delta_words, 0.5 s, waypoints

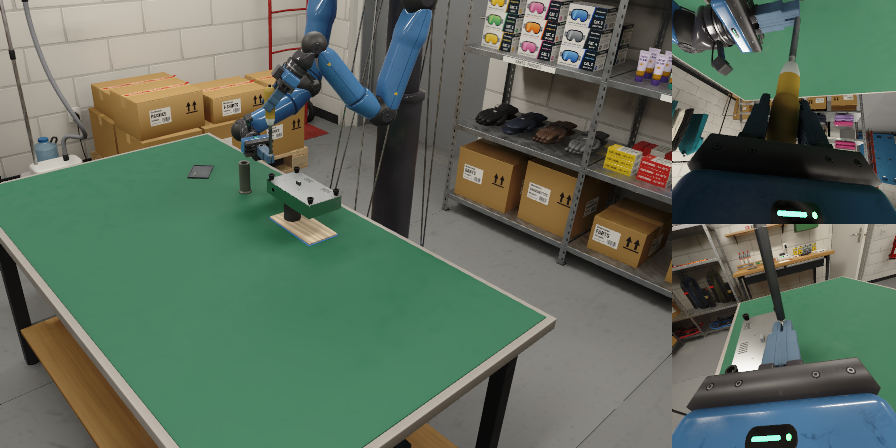R -184 755 1800, 50 8 -86, -86 0 -50, 2. L -186 577 1791, -61 78 -10, 18 2 -98, 39. Base. Camera 965, 2 48 88, 100 -3 0

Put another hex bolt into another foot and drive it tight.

R up 1 away 1 tipaway 0 close 2 L down 11 tipaway 0 close 39 B500500500
